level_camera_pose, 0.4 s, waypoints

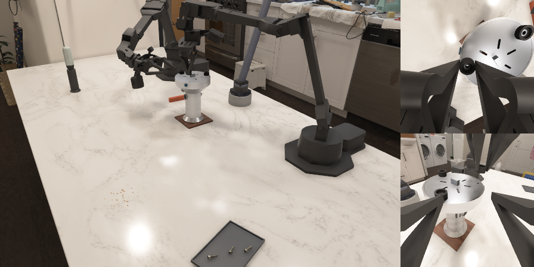R -115 366 1108, 89 20 -40, -38 -15 -91, 64. L -39 343 1045, -1 100 5, 16 -5 99, 19. Camera 565, 0 49 87, 100 0 0
R471592527589520460462485409064 L490586511499600505516495599019

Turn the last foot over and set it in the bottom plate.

R473608530593514466467493406064 L491588511500600501518499598015
